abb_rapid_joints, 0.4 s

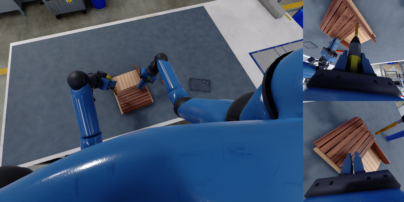R joints -1 18 68 41 -96 22, 505 -61 86, -18 65 -74, 40 73 55, 11. L joints -7 2 120 19 -96 -31, 500 88 233, 38 -38 -85, 71 71 0, 38. Torso joints 740. Base. Camera 85 -16 880, 35 -10 -93, -28 -96 0
T_ROB_R: MoveAbsJ [-1.1,18.3,67.6,41.2,-96.0,22.1], vmax, fine, tool0;
T_ROB_R: g_MoveTo 10.6;
T_ROB_L: MoveAbsJ [-7.4,2.3,120.2,19.2,-95.8,-31.3], vmax, fine, tool0;
T_ROB_L: g_MoveTo 37.8;
Set_torso [739.7];
Set_base [0.0,0.0,0.0];

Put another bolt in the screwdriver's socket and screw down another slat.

T_ROB_R: MoveAbsJ [-1.1,18.2,67.7,41.2,-96.1,22.1], vmax, fine, tool0;
T_ROB_L: MoveAbsJ [-7.3,1.7,119.8,19.2,-94.9,-31.7], vmax, fine, tool0;
T_ROB_L: g_MoveTo 28.0;
Set_base [0.0,0.1,0.0];
